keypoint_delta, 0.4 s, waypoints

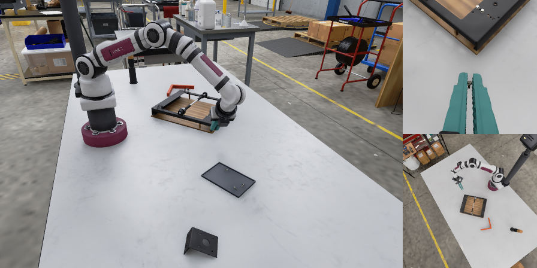R 57 504 882, -17 79 59, 98 8 18, 6. Camera 575, 1 52 86, 100 -1 0

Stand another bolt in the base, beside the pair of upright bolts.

R508519552490447547480445549
